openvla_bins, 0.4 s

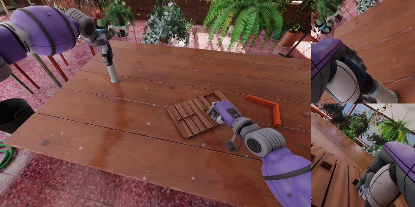R 243 40 552, -15 14 98, -24 -97 10, 0, tips 21 44 81, 17 47 124, 7 44 75, -10 40 66. L -243 -227 636, 1 65 76, 4 76 -65, 52, tips 15 -13 124, 21 -80 125, 4 -80 125, -12 -81 122. Base. Head 13 50. Camera 477, 0 -64 -77

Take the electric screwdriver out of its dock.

128 128 128 128 128 128 0 128 128 128 128 128 128 128 128 128 128 128 128 128 128 127 128 127 129 68 129 110 126 128 139 127 128 134 127 128 134 128 128 128 128 128 128
